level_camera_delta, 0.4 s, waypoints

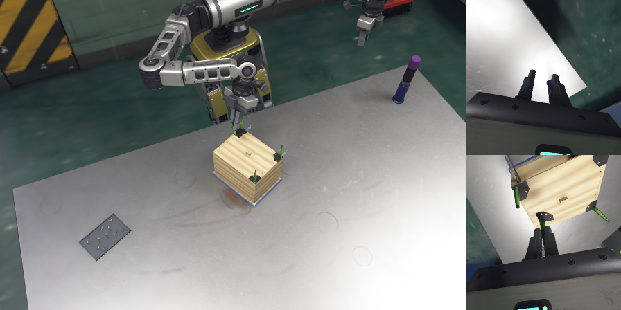R -4 1158 923, -18 91 -36, 67 -16 -72, 7. L 463 1092 1262, 0 100 1, 54 -1 84, 30. Base. Camera 2148, -1 82 57, 100 1 0

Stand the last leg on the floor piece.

R447517467498493527493 L500500500 B500500500
